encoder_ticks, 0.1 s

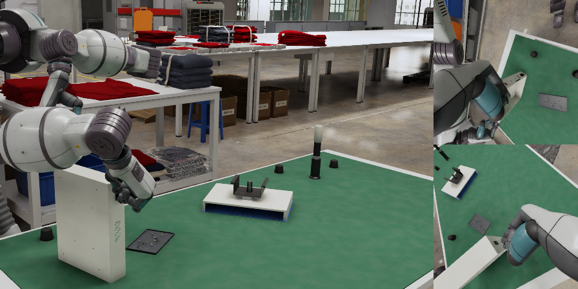R joints 80 36 -35 55 79 -102 5, 794 -353 236, -64 34 -69, 77 35 -54, 0, tips 29 55 100, 26 60 154, 8 55 93. L joints 103 13 -79 115 69 -82 -47, 561 -197 346, 70 4 -72, 52 66 54, 0, tips 29 -54 100, 26 -60 154, 8 -54 93. Torso joints 500. Base. Camera 1431 -1436 715, -33 91 -26, 94 35 3
2958,2463,1646,2675,2948,889,2103,0,29,55,100,26,60,154,8,55,93,3217,2200,1146,3355,2835,1112,1515,0,29,-54,100,26,-60,154,8,-54,93,500,0,0,2048

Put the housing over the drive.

2958,2463,1647,2675,2948,889,2103,0,29,55,100,26,59,154,8,55,93,3221,2164,1119,3333,2850,1112,1424,0,29,-55,100,26,-60,154,8,-54,93,500,0,0,2048
